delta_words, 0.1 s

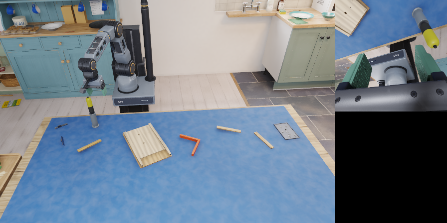R -421 761 1181, 5 99 13, -99 3 15, 76. Base. Camera 1085, -2 61 79, 100 3 0

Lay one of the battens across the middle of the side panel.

R left 10 down 43 near 19 tipaway 4 cw 7 tipright 2
